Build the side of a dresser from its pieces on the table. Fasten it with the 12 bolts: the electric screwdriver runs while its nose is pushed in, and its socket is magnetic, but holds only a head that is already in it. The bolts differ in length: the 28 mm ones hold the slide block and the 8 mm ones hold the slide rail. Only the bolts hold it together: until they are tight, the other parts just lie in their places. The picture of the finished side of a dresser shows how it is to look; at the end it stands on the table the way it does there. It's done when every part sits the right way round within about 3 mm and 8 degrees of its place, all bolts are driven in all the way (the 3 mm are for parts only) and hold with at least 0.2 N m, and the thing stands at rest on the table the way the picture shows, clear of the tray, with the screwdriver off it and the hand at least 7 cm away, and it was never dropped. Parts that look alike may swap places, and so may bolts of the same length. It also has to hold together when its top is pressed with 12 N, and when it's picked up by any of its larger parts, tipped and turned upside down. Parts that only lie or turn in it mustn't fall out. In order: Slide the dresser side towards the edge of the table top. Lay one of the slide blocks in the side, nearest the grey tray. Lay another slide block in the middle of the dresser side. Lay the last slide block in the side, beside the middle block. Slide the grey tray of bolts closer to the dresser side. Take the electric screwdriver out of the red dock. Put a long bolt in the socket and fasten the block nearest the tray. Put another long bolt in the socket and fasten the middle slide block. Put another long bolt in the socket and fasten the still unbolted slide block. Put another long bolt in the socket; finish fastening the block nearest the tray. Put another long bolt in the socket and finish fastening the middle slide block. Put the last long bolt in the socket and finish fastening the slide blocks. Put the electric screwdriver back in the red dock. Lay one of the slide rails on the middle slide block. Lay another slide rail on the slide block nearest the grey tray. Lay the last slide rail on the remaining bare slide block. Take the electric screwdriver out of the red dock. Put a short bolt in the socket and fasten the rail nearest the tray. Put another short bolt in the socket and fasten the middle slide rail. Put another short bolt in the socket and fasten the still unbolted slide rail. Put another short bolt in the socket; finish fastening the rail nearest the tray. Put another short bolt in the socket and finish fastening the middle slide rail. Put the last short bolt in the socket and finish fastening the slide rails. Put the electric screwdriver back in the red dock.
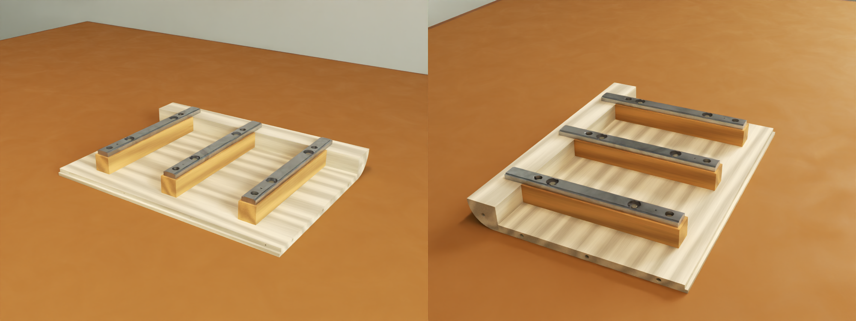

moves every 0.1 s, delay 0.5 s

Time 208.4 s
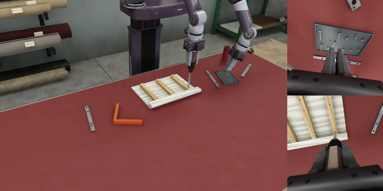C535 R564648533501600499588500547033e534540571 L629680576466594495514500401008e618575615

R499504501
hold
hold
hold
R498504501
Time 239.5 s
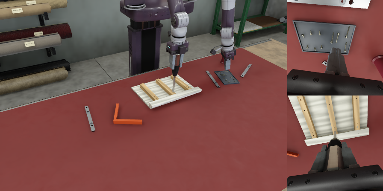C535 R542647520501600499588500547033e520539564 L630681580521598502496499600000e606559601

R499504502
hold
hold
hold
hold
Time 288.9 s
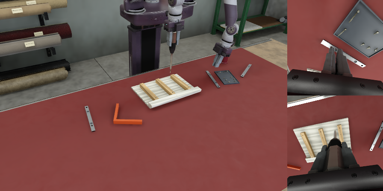C535 R542635561500600500588500547033e518519591 L612679583476597494542505409007e609561614

hold
hold
hold
hold
hold
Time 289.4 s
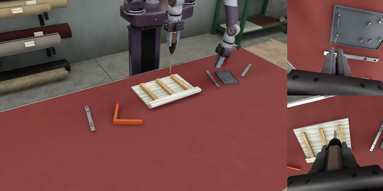C535 R541635562500600500588500547033e517519592 L615680585479598497512500401007e609563614

hold
R501499502
R507501505
R513504509500499500500
R512507508
R508508506
R503507503
R500507502
hold
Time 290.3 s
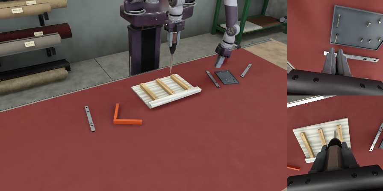C535 R544636563500600499588500547033e520520592 L615680585479598497513500401007e609563614

hold
hold
hold
hold
R499499500
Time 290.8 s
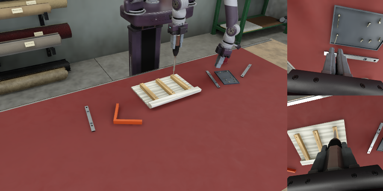C535 R547641565500600500588500548033e523523591 L615680585479598497513500401007e609563614

hold
R498500500
R499500501
R499500501
hold
R499500501
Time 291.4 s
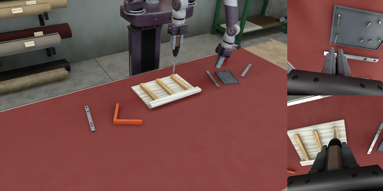C535 R547641565500600500588500548033e523523590 L615680585479598497513500401007e609563614

hold
hold
hold
hold
hold
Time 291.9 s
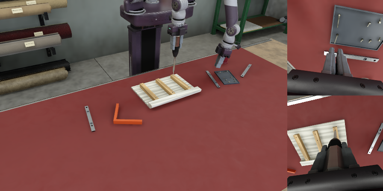C535 R547641564500600500588500548033e523523590 L615680585479598497513500401007e609563614

hold
hold
hold
R499499501
R499497502
R500496502
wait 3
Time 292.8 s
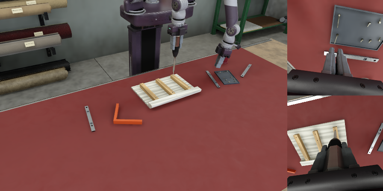C535 R547641565500600500588500548033e523523590 L615680585479598497513500401007e609563614

hold
hold
hold
R499499501
R499500501
R499500501
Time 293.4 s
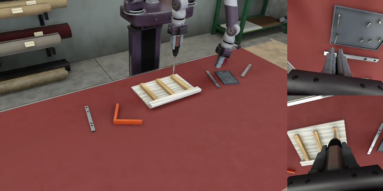C535 R547641565500600500588500548033e523523591 L615680585479598497513500401007e609563614

R499500501
R499500501
hold
hold
hold
hold
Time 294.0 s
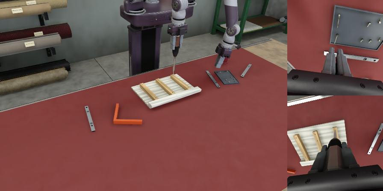C535 R547641565500600500588500548033e523523590 L615680585479598497513500401007e609563614

hold
hold
hold
hold
Re498505502
